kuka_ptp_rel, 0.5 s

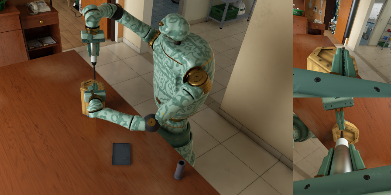R joints 135 20 -99 72 -106 129 -74, 522 -113 439, 0 0 -100, 99 -17 0, 31. L joints 66 11 -57 64 -65 75 -105, 526 -97 244, -26 -97 0, -97 26 1, 2. Torso joints 280. Base. Camera 835 1080 1133, -38 -69 -62, -90 42 9

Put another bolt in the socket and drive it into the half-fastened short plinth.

R: GRIP(0.0)
L: PTP_REL {A1 0.92, A2 -0.21, A3 0.20, A4 1.55, A5 -0.07, A6 -1.46, A7 2.73}
L: GRIP(5.4)
